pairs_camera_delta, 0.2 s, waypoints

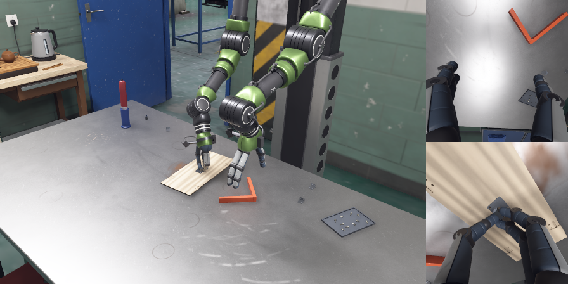R -36 98 1565, -2 88 47, -33 -45 83, 0, tips 0 -6 145, 12 13 147, -12 4 146. L 108 93 1218, -1 89 46, 67 -34 66, 126, tips 0 75 145, 12 -74 147, -12 -74 147. Base. Camera 836, 2 -89 -46

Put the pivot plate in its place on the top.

R: position x=-1 y=+1 z=+0 rotation rx=+0.0 ry=+0.0 rz=+0.1 grip=+6 thumb thumb_x=+0 thumb_y=-5 thumb_z=-1 index index_x=+0 index_y=+4 index_z=+0 middle middle_x=+0 middle_y=+4 middle_z=+0 | L: position x=-1 y=+0 z=+0
